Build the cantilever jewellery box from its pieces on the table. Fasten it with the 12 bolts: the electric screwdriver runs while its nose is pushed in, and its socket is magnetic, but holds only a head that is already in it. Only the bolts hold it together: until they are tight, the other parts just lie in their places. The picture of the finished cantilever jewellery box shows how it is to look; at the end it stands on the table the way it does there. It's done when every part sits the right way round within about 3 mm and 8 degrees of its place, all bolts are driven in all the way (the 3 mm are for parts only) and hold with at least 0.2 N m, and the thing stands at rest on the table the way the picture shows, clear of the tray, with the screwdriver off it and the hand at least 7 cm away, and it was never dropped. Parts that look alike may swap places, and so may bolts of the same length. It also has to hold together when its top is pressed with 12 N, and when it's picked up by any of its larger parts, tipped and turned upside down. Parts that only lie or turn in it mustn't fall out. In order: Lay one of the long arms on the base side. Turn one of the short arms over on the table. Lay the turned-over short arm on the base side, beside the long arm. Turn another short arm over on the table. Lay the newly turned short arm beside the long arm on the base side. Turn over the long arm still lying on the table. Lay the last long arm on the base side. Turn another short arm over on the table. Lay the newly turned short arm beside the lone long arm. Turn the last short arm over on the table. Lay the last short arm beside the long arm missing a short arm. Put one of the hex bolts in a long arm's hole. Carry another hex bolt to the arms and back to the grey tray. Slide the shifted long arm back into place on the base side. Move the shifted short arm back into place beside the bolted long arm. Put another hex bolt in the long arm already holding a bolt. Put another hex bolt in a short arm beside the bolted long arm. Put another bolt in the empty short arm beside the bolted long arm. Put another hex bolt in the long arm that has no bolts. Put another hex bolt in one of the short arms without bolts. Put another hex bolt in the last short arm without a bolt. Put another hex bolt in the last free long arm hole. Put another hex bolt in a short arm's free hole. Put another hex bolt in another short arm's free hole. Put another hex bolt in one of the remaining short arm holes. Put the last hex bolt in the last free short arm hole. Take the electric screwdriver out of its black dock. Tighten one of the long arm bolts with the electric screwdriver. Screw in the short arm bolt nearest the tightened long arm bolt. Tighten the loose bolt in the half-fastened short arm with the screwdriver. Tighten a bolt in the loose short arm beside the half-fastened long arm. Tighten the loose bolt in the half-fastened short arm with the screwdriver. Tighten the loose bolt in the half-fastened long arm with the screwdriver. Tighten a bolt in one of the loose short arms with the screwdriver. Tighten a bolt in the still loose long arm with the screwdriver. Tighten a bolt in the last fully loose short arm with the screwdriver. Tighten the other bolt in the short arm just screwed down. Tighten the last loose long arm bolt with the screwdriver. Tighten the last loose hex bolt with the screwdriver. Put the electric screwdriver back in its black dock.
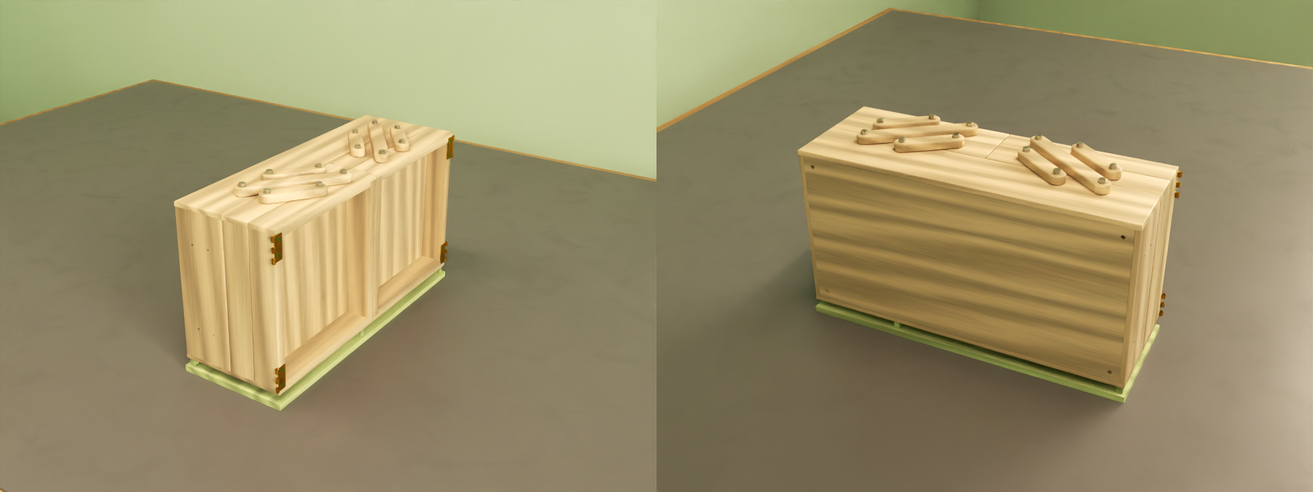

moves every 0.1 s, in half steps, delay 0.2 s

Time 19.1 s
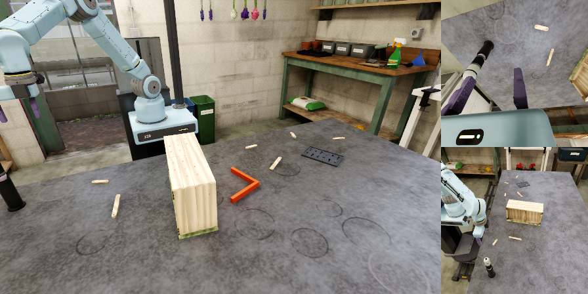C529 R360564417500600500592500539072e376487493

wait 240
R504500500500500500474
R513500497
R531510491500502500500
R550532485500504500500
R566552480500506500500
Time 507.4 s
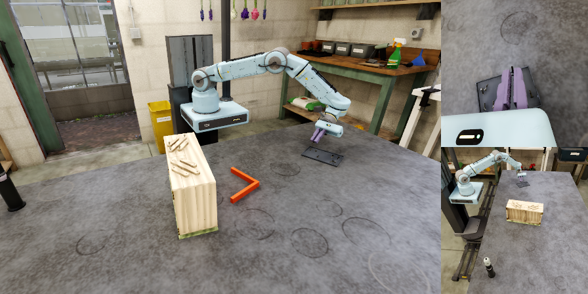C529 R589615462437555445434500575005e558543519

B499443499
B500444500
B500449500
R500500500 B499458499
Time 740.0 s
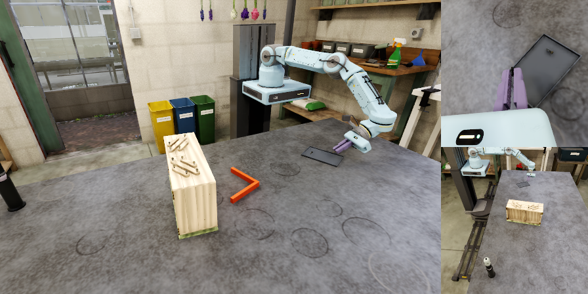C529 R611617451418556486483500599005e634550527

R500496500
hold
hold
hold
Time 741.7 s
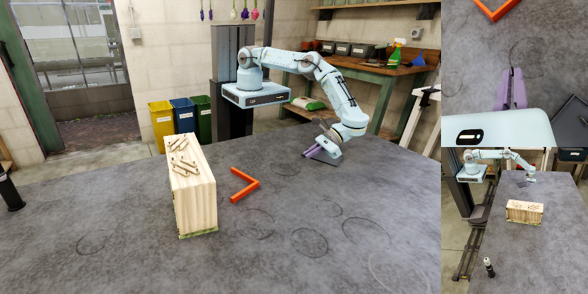C529 R570615433418555486483500599005e593548510

B500433501
B500435500
B500439500
B500443500
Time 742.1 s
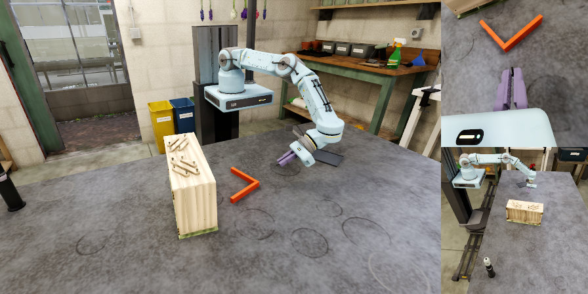C529 R540615420418555486483500599005e566548499

B500449500
B500455500
B500462500
B500470500
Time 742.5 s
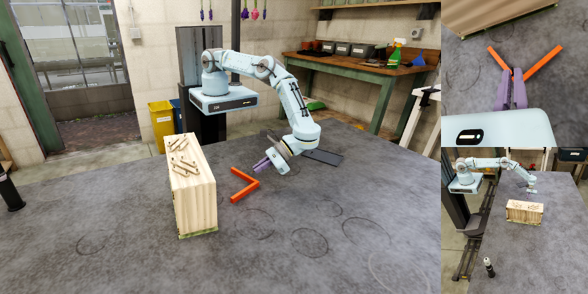C529 R522615413418556486483500599005e545548490

B500480500
B500489500
hold
hold
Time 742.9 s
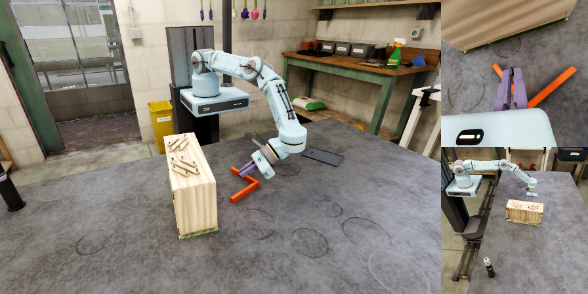C529 R513615409418556486483500599005e536548486

hold
hold
hold
hold
hold
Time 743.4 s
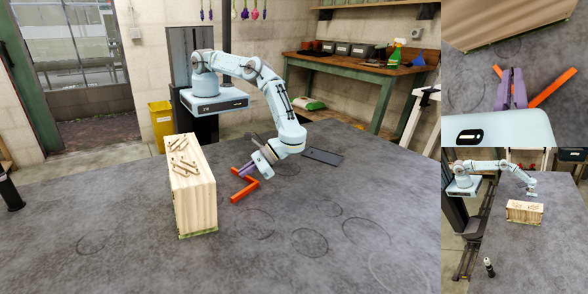C529 R513615409418555486483500598005e536548486

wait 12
R498498499
R493486501501500494500
R486470502504498488500
R479448502505496482500
R473434504506496476500
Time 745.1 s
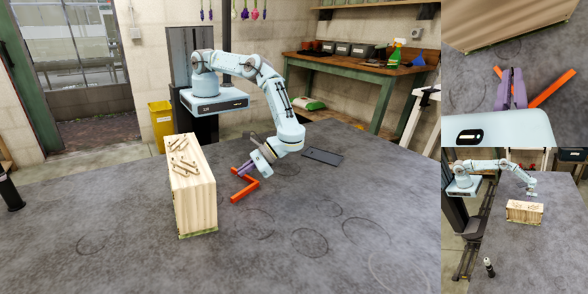C529 R511611409421560486482499598005e536542486

R468420506507498472500
R466414505508496471500
R464418504507496468500
R461426507509496464500
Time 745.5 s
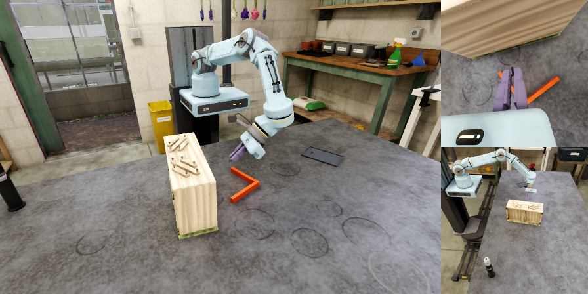C529 R504593410436576487478498598005e528517487

R452434509513496457500
R447444511515496454500
R448466509516496456500
R455490508514496460500
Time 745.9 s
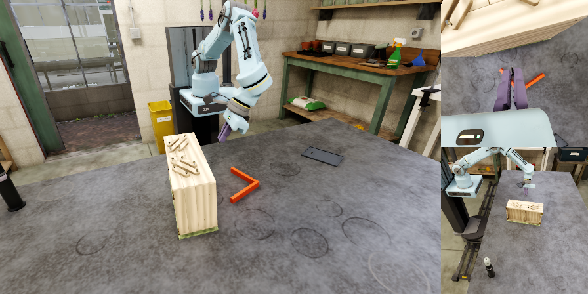C529 R495581412459591492475497597005e508497488

R452504511517496455500
R442504513519494449500
R435504514522496444500
R434502515523496442500
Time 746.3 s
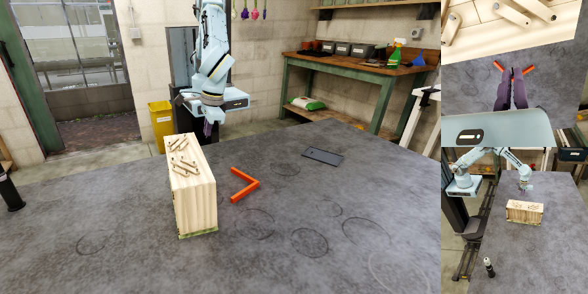C529 R484580414491600503469494595005e485493486

R439502514522496448500
R452504509517498462500
R475514505513498475500
R485518503507500486500
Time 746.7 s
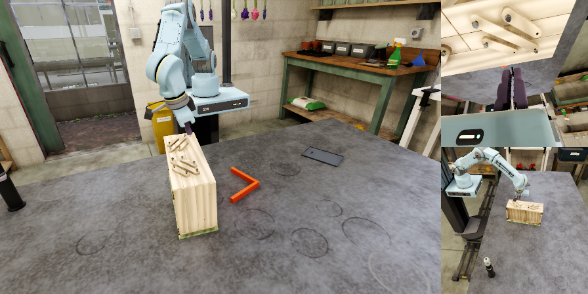C529 R471580417529594519464492593005e463500483

R493516501
R497512501
R500506500500500500500
hold
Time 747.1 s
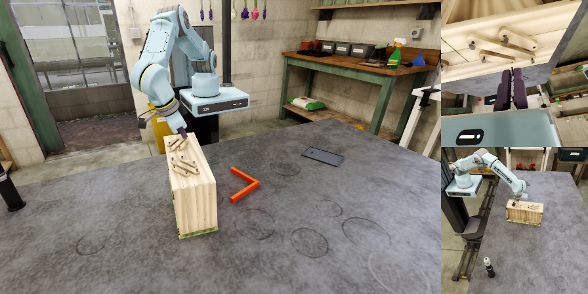C529 R470583417532592521463492593005e460504481

R500500500
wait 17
R500502500
R502504501
R501506503
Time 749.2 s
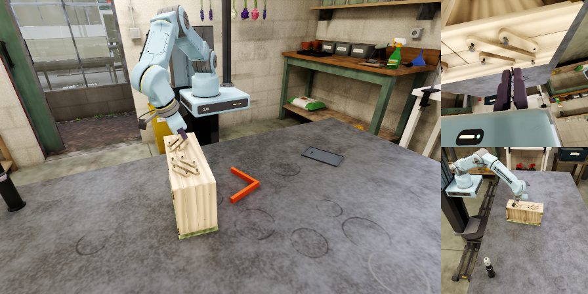C529 R470584417532592521463492593005e460504481

hold
R500504500
hold
R500504500
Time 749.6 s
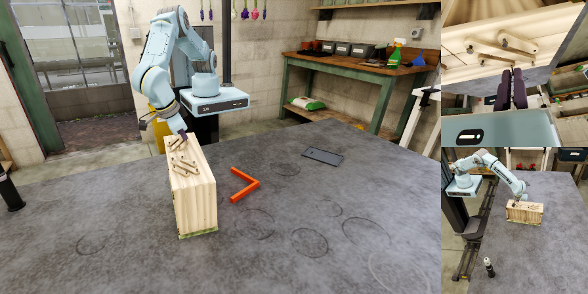C529 R470585418532592521463492593005e459504481

hold
R500504500
hold
R498504499
R498506499
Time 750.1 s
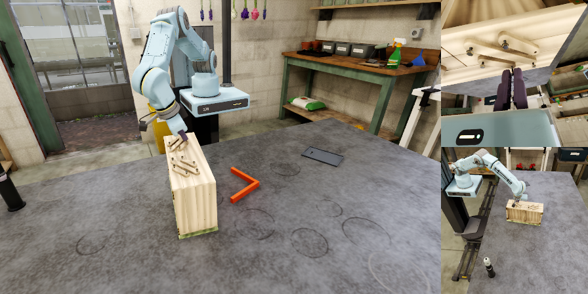C529 R470585418533592521463492593005e459504481

hold
hold
hold
hold
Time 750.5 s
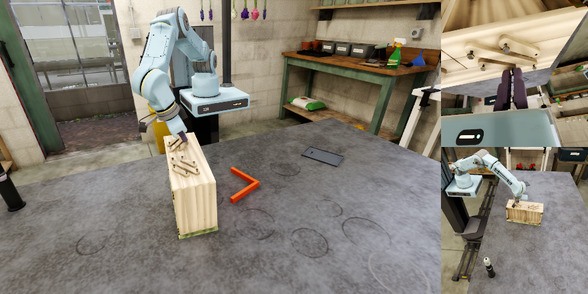C529 R470586418532592521463492593005e459505481

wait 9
R500502500
R502504501499500502500
R502506501498500504500
R500506500
R500506500
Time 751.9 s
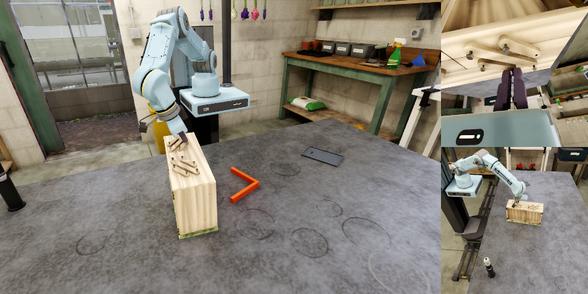C529 R470586418531593520463492593005e460505481

R500506500
R500506500500508500500
R500506500500522500500
R500506500502532501500
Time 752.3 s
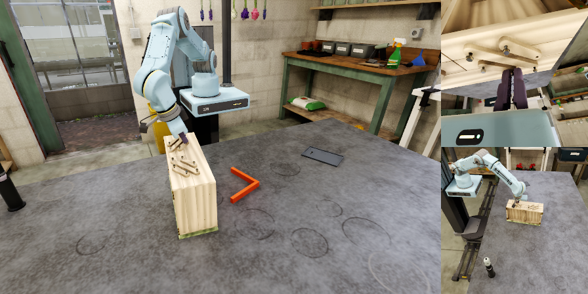C529 R470587418532593519465492594005e460504481

R500506500502534501500
R502506501502536501500
R502506501500536500500
R502506501500536500500
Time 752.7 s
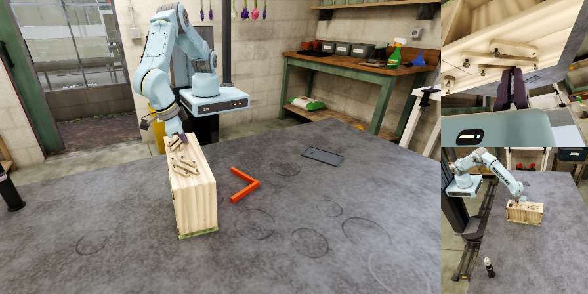C529 R470587418535593511489492599005e459501483

R502506501502536501500e512482508
R502504501503536499500
R501504503502536501500
R501504503502536501500
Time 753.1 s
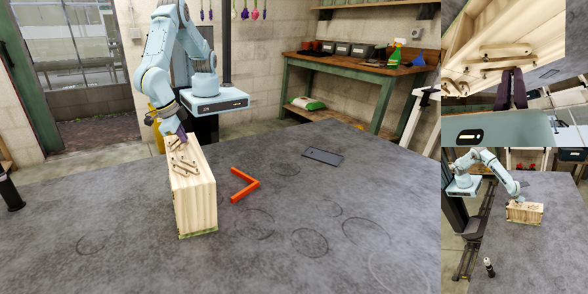C529 R471587418537593501516492598005e460496486

R501504503502536501500
R502504501502536501500
R502504501502536501500
R502504501500534500500
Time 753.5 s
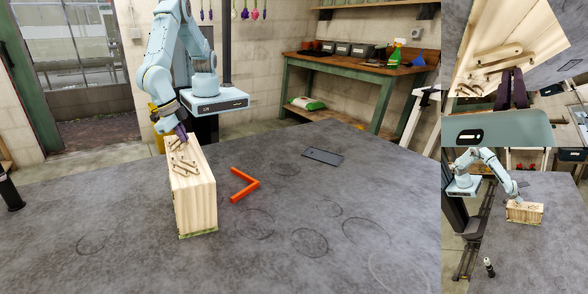C529 R471587418536593491542492591005e462492488

R502504501500534500500
R504504502502536501500
R504504502503536499500
R504504502503536499500
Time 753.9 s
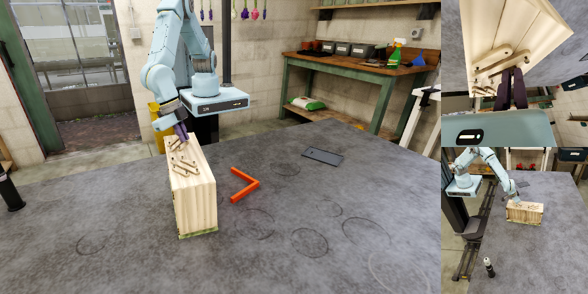C529 R471587418533593482564493577005e465489490

R504504502502534501500
R504504502502534501500
R504504502501536498500
R502504501501528498500
